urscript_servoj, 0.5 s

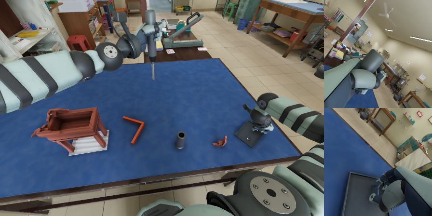R joints 67 95 99 95 84 36 24, 278 -646 767, 10 -4 -99, -34 -94 1, 0, tips 15 32 90, 17 43 91, 5 36 57, -8 35 50. L joints 132 3 53 79 -24 8 47, 528 -222 1232, -23 -97 7, -97 23 -4, 0, tips 29 -53 86, 16 -30 59, 5 -30 58, -8 -27 53. Torso joints 633. Base. Head -23 48. Camera 127 -34 1364, 62 -26 -75, -38 -92 0
servoj([1.1731, 1.6550, 1.7240, 1.6500, 1.4748, 0.6317, 0.4241]) # right
rq_move(255) # right
set_thumb([0.015, 0.032, 0.090]) # right
set_index([0.017, 0.043, 0.091]) # right
set_middle([0.005, 0.036, 0.057]) # right
set_ring([-0.008, 0.035, 0.050]) # right
servoj([2.2953, 0.0589, 0.9261, 1.3804, -0.4174, 0.1356, 0.8190]) # left
rq_move(255) # left
set_thumb([0.029, -0.053, 0.086]) # left
set_index([0.016, -0.030, 0.059]) # left
set_middle([0.005, -0.030, 0.058]) # left
set_ring([-0.008, -0.027, 0.053]) # left
set_torso([0.633])
set_base([0.000, 0.000, 0.0000])
set_head([-0.3941, 0.8374])

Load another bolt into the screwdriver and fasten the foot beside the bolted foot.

servoj([0.3395, 1.7278, 2.5218, 1.7271, 1.4697, 0.5167, 0.5106]) # right
rq_move(254) # right
set_thumb([0.015, 0.036, 0.088]) # right
set_index([0.017, 0.040, 0.090]) # right
set_middle([0.005, 0.037, 0.055]) # right
set_ring([-0.008, 0.036, 0.049]) # right
servoj([2.3036, 0.0610, 0.9316, 1.3747, -0.4079, 0.1235, 0.8247]) # left
set_thumb([0.029, -0.055, 0.085]) # left
set_index([0.018, -0.038, 0.047]) # left
set_middle([0.005, -0.039, 0.048]) # left
set_ring([-0.008, -0.038, 0.045]) # left
set_torso([0.629])
set_base([0.000, 0.000, 0.0004])
set_head([-0.3919, 0.8371])
